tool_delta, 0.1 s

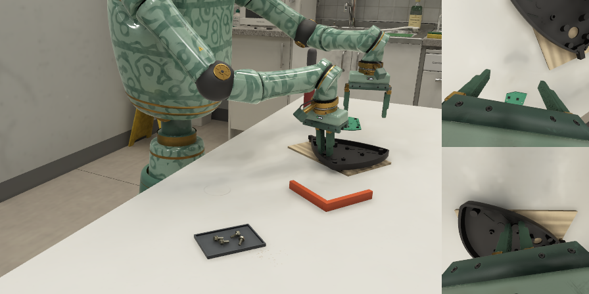R 283 427 1140, 12 99 12, -71 0 70, 15. L 434 368 1309, -1 100 -1, -98 -1 20, 100. Base. Camera 455, 0 34 94, 100 0 0

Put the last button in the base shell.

R498500503500500500485 L500500500 B500500500
